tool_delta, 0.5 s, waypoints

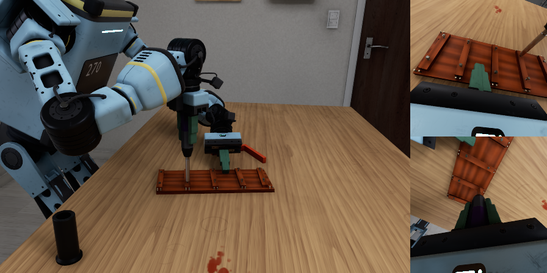R -42 285 832, 1 100 -1, 66 -1 -75, 30. L 63 408 913, 6 50 -86, -100 1 -7, 0. Base. Camera 431, 0 32 95, 100 -1 0

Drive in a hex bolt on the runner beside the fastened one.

R501500505501500500470 L485501506499496499501
